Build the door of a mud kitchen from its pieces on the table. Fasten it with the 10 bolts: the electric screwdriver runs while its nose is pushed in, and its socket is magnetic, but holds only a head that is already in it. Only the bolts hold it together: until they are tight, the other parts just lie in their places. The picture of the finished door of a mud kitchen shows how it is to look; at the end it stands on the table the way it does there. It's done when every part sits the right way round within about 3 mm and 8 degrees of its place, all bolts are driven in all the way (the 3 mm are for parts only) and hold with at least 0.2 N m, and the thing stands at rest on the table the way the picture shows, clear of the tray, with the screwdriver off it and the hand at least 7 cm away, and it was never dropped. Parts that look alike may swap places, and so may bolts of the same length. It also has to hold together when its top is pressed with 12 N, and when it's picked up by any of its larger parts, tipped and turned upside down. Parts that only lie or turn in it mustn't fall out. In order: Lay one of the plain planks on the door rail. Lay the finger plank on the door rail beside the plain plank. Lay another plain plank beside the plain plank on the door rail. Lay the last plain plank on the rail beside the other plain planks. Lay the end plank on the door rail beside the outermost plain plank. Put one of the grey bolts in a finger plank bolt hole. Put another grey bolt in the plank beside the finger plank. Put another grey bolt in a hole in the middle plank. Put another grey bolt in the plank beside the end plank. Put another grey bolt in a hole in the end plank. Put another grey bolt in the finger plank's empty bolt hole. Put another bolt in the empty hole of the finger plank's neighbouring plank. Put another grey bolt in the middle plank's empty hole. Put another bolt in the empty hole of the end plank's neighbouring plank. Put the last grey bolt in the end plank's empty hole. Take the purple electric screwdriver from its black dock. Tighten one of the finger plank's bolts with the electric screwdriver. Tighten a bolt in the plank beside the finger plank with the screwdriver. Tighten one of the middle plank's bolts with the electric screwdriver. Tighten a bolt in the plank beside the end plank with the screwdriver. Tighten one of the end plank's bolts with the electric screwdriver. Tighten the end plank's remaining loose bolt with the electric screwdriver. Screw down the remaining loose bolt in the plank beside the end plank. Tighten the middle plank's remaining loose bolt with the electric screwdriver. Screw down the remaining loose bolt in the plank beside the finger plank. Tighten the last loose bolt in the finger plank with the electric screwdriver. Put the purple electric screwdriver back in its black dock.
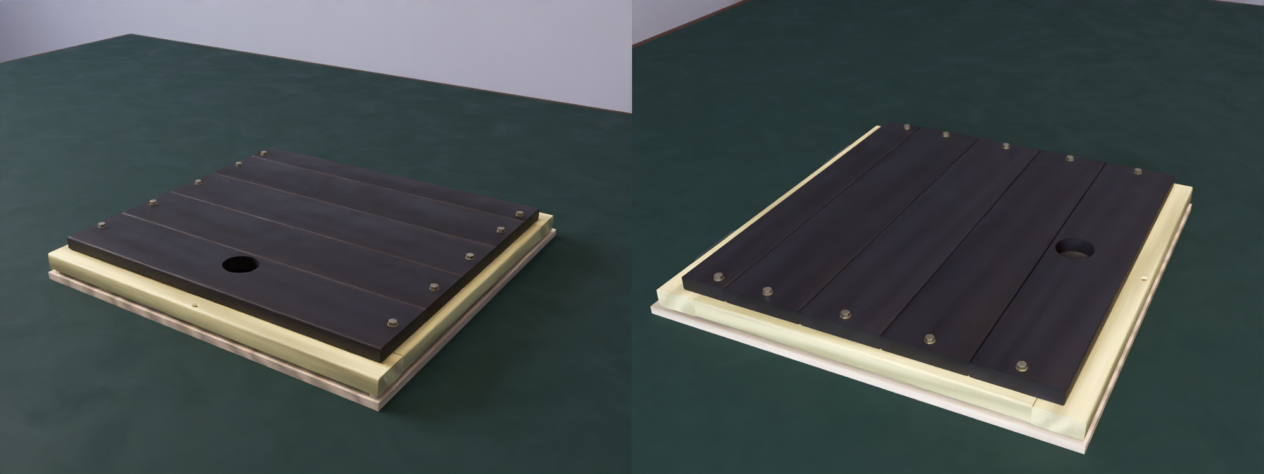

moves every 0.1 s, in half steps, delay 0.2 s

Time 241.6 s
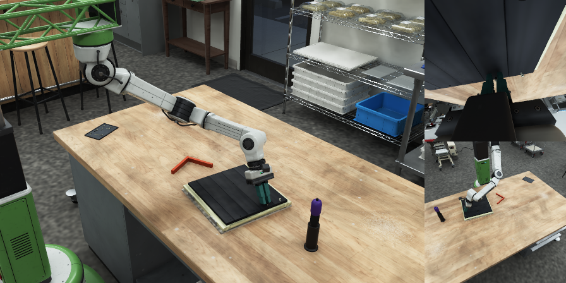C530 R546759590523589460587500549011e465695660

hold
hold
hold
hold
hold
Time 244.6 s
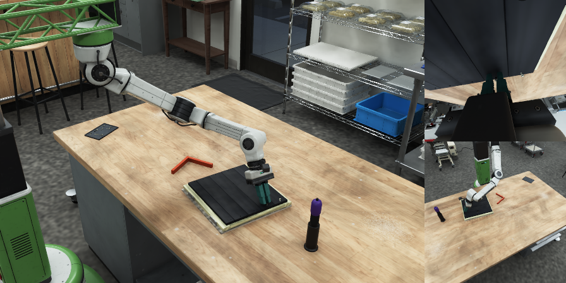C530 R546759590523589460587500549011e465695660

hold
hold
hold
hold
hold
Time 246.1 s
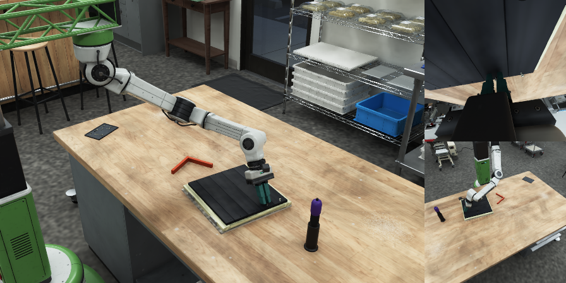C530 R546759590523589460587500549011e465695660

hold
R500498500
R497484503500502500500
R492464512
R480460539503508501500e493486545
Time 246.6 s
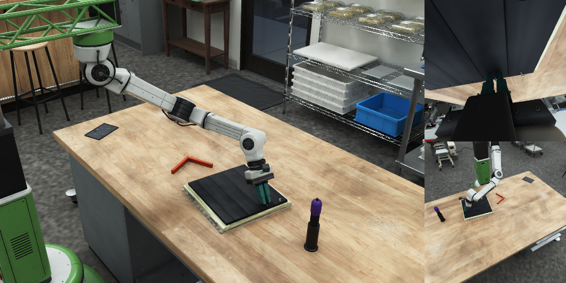C530 R546759590523589460587500549011e465695660

R467470572508516504500
R458482594510522503500
R451492599510522503500
R450496602510522505500e462498570
R448496602510524505500
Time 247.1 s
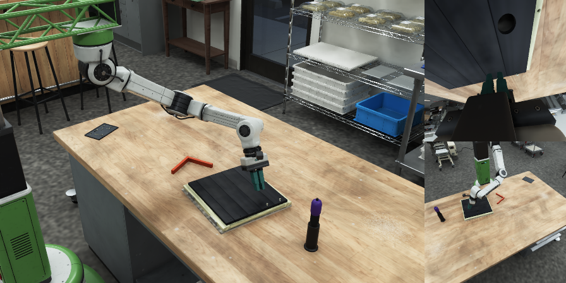C530 R540751603518591462592498540011e461694673

R448494607512524504500
R446496608512524504500e457488563
R448498607510524505500
R447498605510524505500
R442498603511524502500e450486555
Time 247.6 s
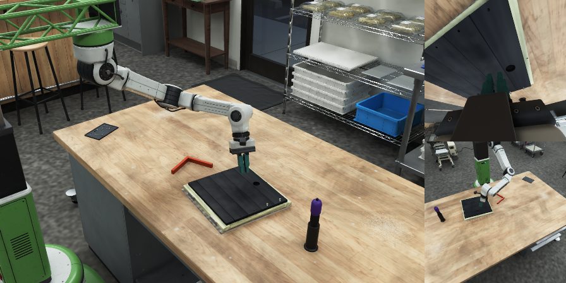C530 R525750633508595469598498518011e447692693

R439498600511524502500
R434498599511526502500
R434498599513526501500e439482553
R434498599513524500500
R435500595511524500500e433478544
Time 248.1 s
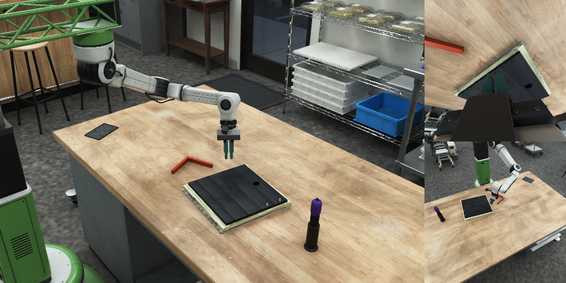C530 R511749657501597476600498498011e435690705

R432502592511526500500
R427502591513526500500
R424500588512526498500e420478536
R422498584512524498500
R420498579511524496500
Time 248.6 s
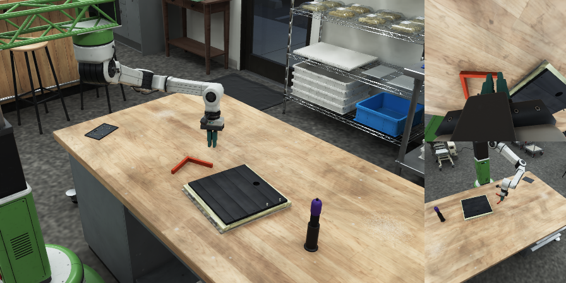C530 R491750685498599489596499473011e412684718

R419500575511526496500e408474523
R414500573511526496500
R411498569511526496500
R407498565511524494500e394470503
R406500563509524495500
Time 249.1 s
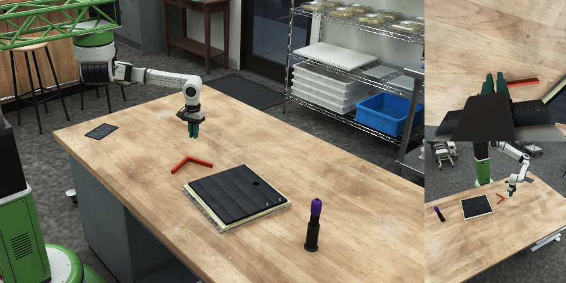C530 R472750704501600498588499453011e392679723

R406500556509524495500
R404498551509526495500e391468476
R402500545510526492500
R402500545510524492500
R399504539508524493500e394470456
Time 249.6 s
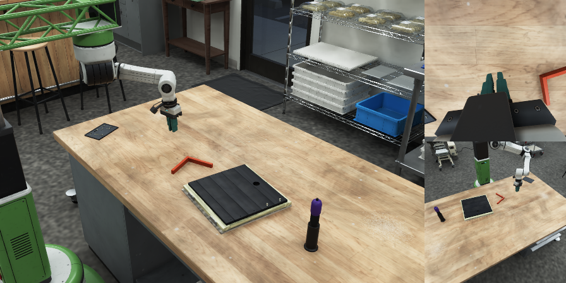C530 R447749719507600506575499434011e362671721

R399506538505524492500
R395508535505524492500
R397506532507522491500
R397508528507522491500e421474431
R397508528505524492500
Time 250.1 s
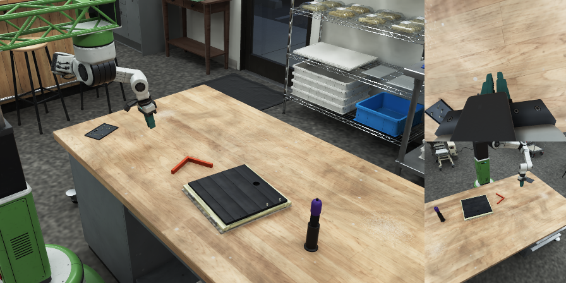C530 R420751730516598510558499419011e335664707

R397508528505524490500
R395510526505524490500
R393512523505522490500
R396514519505522490500
R397514517505522490500
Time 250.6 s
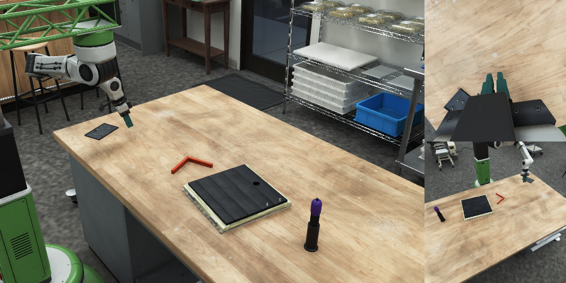C530 R392753737527596511540499408011e316659688

R399510516505522492500
R412508516504520492500
R430506511502516495500
R450504508503512497500e496510484
R465500504503508497500
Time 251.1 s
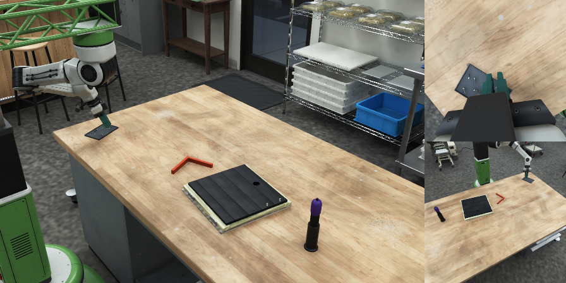C530 R365756742537592508521499402011e309667671

R482500503
hold
hold
hold
hold
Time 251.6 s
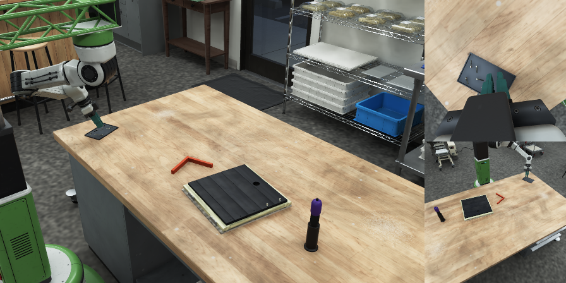C530 R357757743540591507515500401011e308669668

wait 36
R499500498
R497504499500500494500
R496506500503500484500
R491512499504500475500
R489514498505500468500
R487516499506500464500
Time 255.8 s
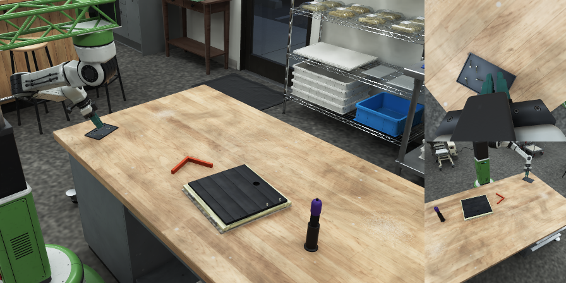C530 R357757743545589507515500401011e309672666

R485514499506498464500
R486514497505498468500e525550486
R488512496506500470500
R489510500505500475500
R492510501503500480500
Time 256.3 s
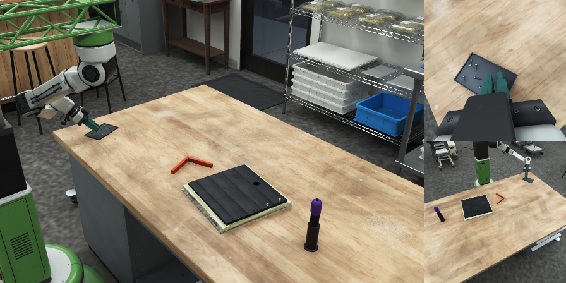C530 R353761743569571511516500401011e314688659

R496510500501500487500
R497512499501500491500
R497514499
R498512501
R500508500
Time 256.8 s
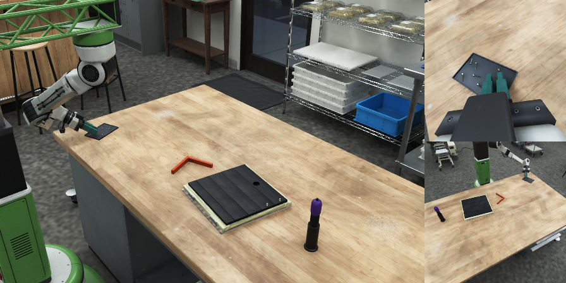C530 R351765742581558513516500401011e320696661

hold
hold
R502504499500500500489
hold
R500504500499500503500
hold
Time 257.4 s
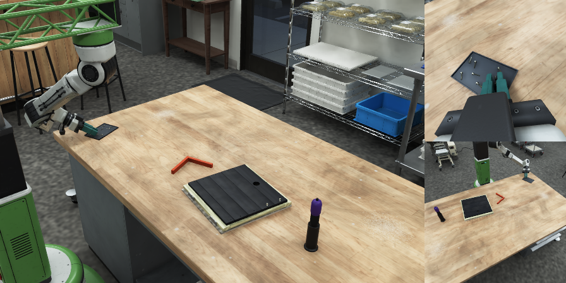C530 R351766742581557513516500401011e321697662

hold
hold
hold
hold
hold
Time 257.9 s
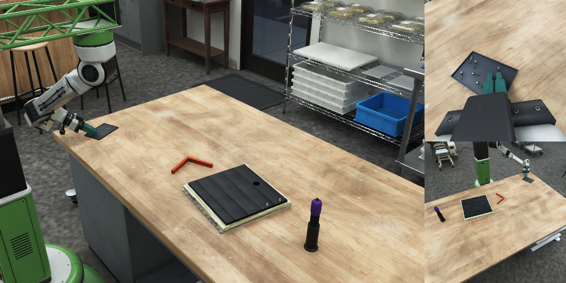C530 R351766742581558513516500401006e321696662

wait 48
R502490499
R504466499e479480484
R522450496498496507500
R551450488493490515500
R578460482491486522500e465458458
R592476477489484528500
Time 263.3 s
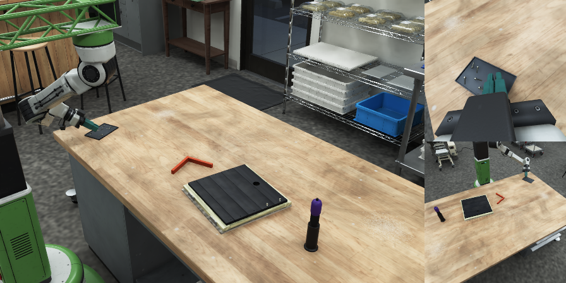C530 R354759742578561514518499402006e317693658

R597488475488482530500
R599492478488480530500e474424546
R595492480488482530500
R589492480487484528500
R586492479488484526500e519440602
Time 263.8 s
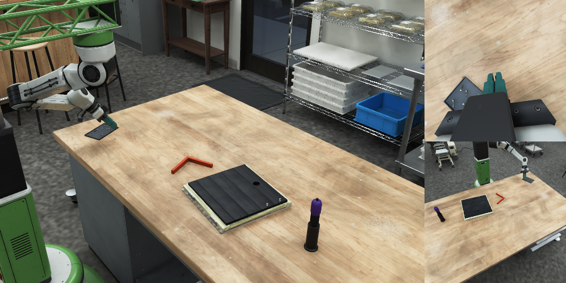C530 R379754736556581518534496406006e308678657

R587492476486484526500e537470599
R588492474485482529500
R590492471484480532500
R592494466481480530500
R594494461481480528500
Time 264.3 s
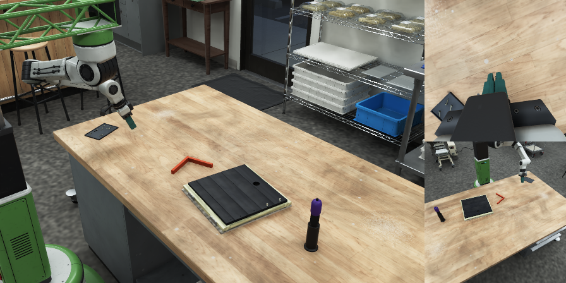C530 R405752729529595513550497413006e319663690

R592494455479480529500
R591494453479480529500
R593496451478480527500
R593496451477482525500e633522564
R590496449475482524500
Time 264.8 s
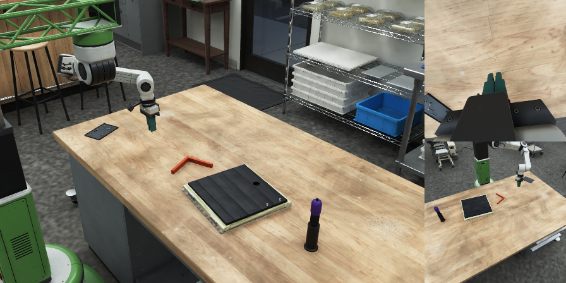C530 R427750719504600499564497423006e342667712

R589496446477480524500
R588496439476480522500e623528521
R589496435479480518500
R589496431481478518500
R586496427482478515500e602528492
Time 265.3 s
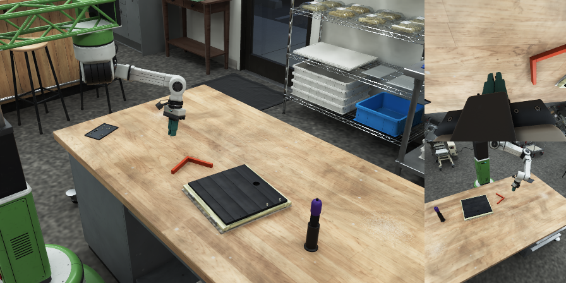C530 R453749703484595475579497438006e383676724

R584496428485478512500
R579498426488478509500
R578500422489478506500
R576500418493478503500e568522477
R572500413496478501500
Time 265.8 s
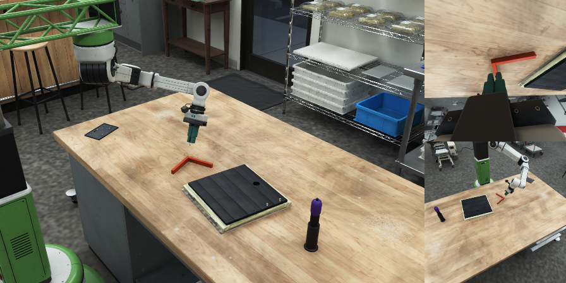C530 R475748683480589459590500456006e407683719

R568500413500478500500
R567500411500478500500e558516472
R567500409499478498500
R567502409499480498500
R563500406499480498500e561512462
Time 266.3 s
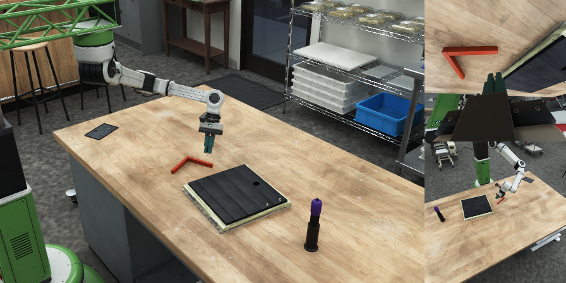C530 R492749662487588454596501473006e420687714

R560500403500478500500
R557498402499478498500
R554500403499480498500e557506458
R552500404501480497500
R551500402502480499500
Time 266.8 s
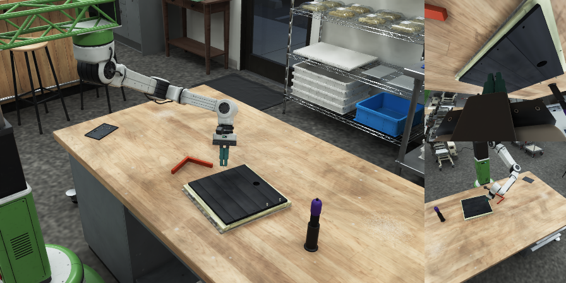C530 R508749636496588452600500491006e436691703

R547500397500480500500e558502444
R547500397499480498500
R546500400499480498500
R545500402499480498500e552494438
R544504407501480497500
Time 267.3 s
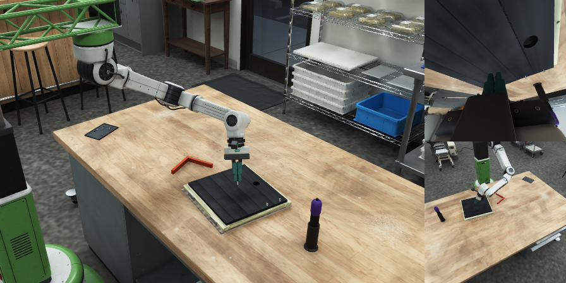C530 R523749607505588453599501511006e455691686

R544506411501482497500
R535516427499486498500
R524524449499490498500
R514526475499494498500
R505520492
